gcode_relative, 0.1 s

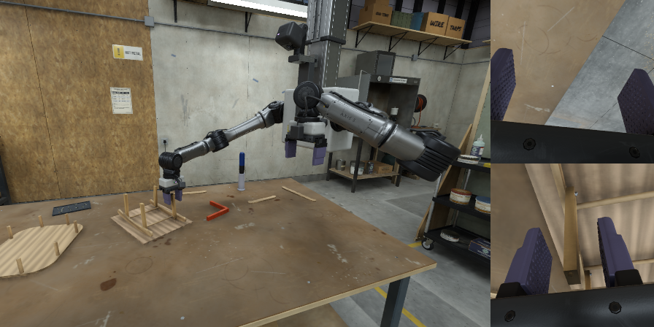R 655 -208 104, 0 0 -100, 96 26 0, 44. L 415 292 370, -1 0 -100, 0 100 0, 94. Base. Camera 941 737 519, -56 -79 -25, -82 57 3

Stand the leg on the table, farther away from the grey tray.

T1 G91 G1 X-0.1 Y0.1 Z-1.5
